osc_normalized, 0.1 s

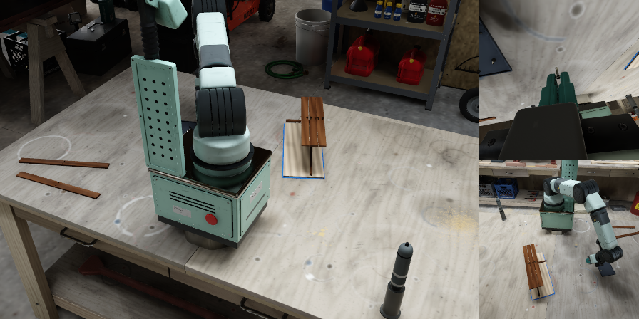R 412 232 101, -41 -34 -85, 43 -89 15, 6. Camera -927 -554 1003, 72 37 -58, 45 -89 -1

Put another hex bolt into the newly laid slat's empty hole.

[0.033, -0.141, 0.049, -0.065, 0.086, 0.109, 1.00]
